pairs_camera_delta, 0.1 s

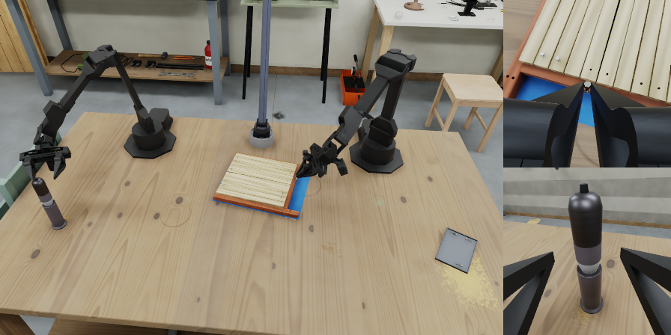R -664 34 1227, 24 81 -53, -97 17 -19, 60. L 170 27 1355, -60 61 52, 5 -62 78, 6. Camera 1005, 0 -75 -66

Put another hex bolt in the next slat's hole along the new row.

R: position x=+0 y=+0 z=+0 | L: position x=-13 y=+3 z=+13 rotation rx=+2.5 ry=-1.9 rz=-0.5 grip=-4
